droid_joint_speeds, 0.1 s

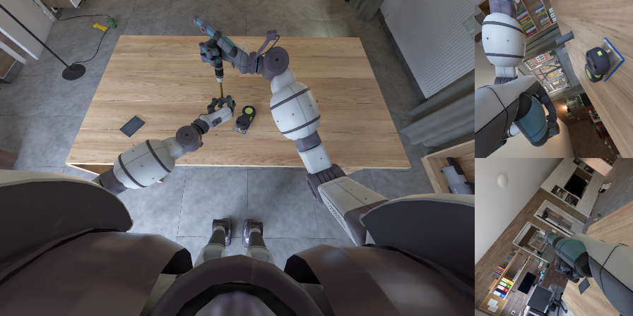R joints 36 13 -28 104 98 -57 35, 556 156 1162, -57 82 5, 82 57 -1, 0, tips 86 116 98, 31 47 81, 7 45 74. L joints 18 45 -45 119 -63 -19 19, 606 96 951, 99 6 -9, -7 98 -16, 0, tips 25 -50 133, 28 -66 136, 9 -55 86. Torso joints 550. Base. Camera 109 3 1504, 36 2 -93, 6 -100 0

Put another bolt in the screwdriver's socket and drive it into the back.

[0.00, 0.00, 0.00, 0.00, 0.00, 0.00, 0.00, 1.00, 0.000, 0.000, 0.000, 0.000, 0.000, 0.000, 0.000, 0.000, 0.000, 0.00, 0.00, 0.00, 0.00, 0.00, 0.00, 0.00, 1.00, 0.000, 0.000, 0.000, 0.000, 0.000, 0.000, 0.000, 0.000, 0.000, 0.000, 0.000, 0.000, 0.00]
